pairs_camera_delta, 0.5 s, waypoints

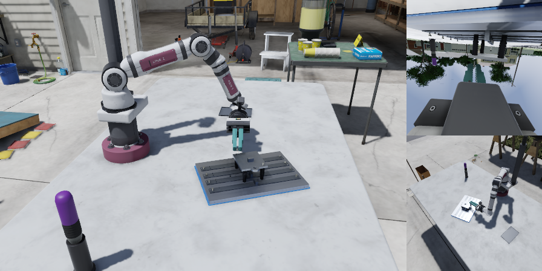R 110 36 1019, -11 61 -79, 99 1 -12, 6. Camera 1355, -3 -89 -46

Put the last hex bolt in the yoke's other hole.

position x=+0 y=+3 z=+2 grip=-6
